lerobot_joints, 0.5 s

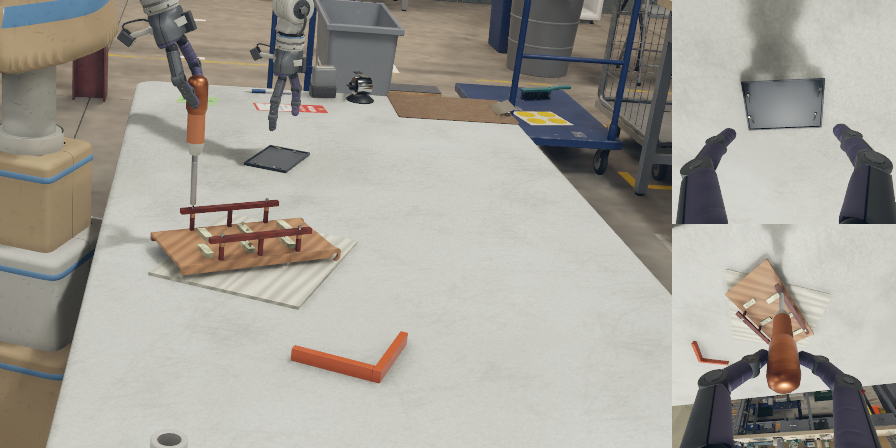R joints 118 21 -106 127 -70 -8 98, 388 -140 265, 39 10 -91, -14 99 4, 29, tips 0 -24 145, 0 21 146. L joints 86 52 -102 93 -74 -4 37, 385 384 99, 0 0 -100, 6 100 0, 114, tips 0 66 146, 0 -65 147. Torso joints 533. Base. Camera 1027 -1787 739, -21 91 -36, 96 26 9
{"right_j1.pos": 118.0, "right_j2.pos": 21.0, "right_j3.pos": -106.5, "right_j4.pos": 127.4, "right_j5.pos": -70.4, "right_j6.pos": -7.8, "right_j7.pos": 98.2, "right_grip.pos": 23, "right_thumb_x.pos": 0.0, "right_thumb_y.pos": -23.9, "right_thumb_z.pos": 145.3, "right_index_x.pos": 0.0, "right_index_y.pos": 21.4, "right_index_z.pos": 145.6, "left_j1.pos": 85.9, "left_j2.pos": 51.7, "left_j3.pos": -102.1, "left_j4.pos": 92.7, "left_j5.pos": -74.3, "left_j6.pos": -3.9, "left_j7.pos": 37.1, "left_grip.pos": 91, "left_thumb_x.pos": 0.0, "left_thumb_y.pos": 66.0, "left_thumb_z.pos": 146.3, "left_index_x.pos": 0.0, "left_index_y.pos": -64.9, "left_index_z.pos": 146.8, "t1.pos": 532.7, "forward.pos": 0.0, "left.pos": 0.0, "turn_left.pos": 0.0}

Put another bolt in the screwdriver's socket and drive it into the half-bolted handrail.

{"right_j1.pos": 118.0, "right_j2.pos": 21.0, "right_j3.pos": -106.5, "right_j4.pos": 127.4, "right_j5.pos": -70.4, "right_j6.pos": -7.9, "right_j7.pos": 98.2, "right_grip.pos": 11, "right_thumb_x.pos": 0.0, "right_thumb_y.pos": 0.0, "right_thumb_z.pos": 135.3, "right_index_x.pos": 0.0, "right_index_y.pos": -12.5, "right_index_z.pos": 128.7, "left_j1.pos": 85.9, "left_j2.pos": 51.7, "left_j3.pos": -102.1, "left_j4.pos": 92.7, "left_j5.pos": -74.3, "left_j6.pos": -3.9, "left_j7.pos": 37.1, "left_grip.pos": 90, "left_thumb_x.pos": 0.0, "left_thumb_y.pos": 65.0, "left_thumb_z.pos": 146.2, "left_index_x.pos": 0.0, "left_index_y.pos": -64.9, "left_index_z.pos": 146.9, "t1.pos": 532.7, "forward.pos": 0.0, "left.pos": 0.1, "turn_left.pos": 0.0}
